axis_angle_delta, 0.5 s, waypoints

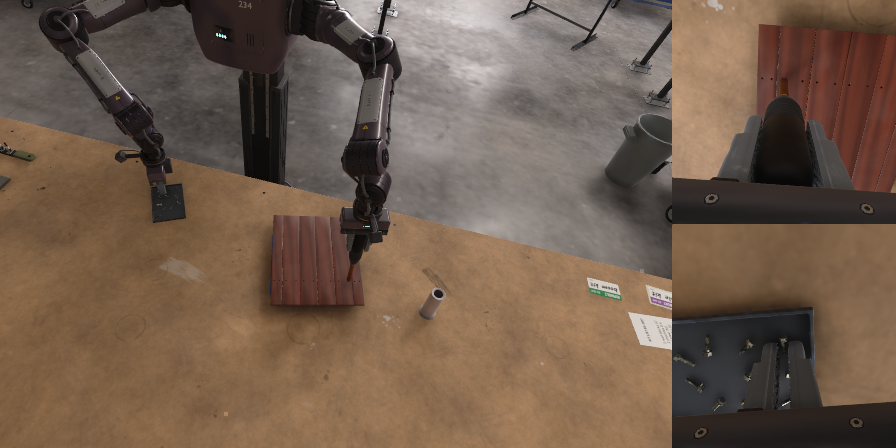R 412 -167 15, 0 0 -100, -87 -49 0, 7. L 590 478 206, 2 1 -100, 26 -96 0, 33. Base. Camera 1228 452 1038, -64 -4 -77, -21 97 12

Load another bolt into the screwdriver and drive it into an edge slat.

right position: 0.0 0.0 -0.1; rotation: -0.69 0.73 0.02 0.1; gripper: 0.0
left position: 0.0 0.1 0.0; rotation: 0.93 0.36 -0.04 0.2; gripper: 0.1
base: 0.0 0.0 0.0
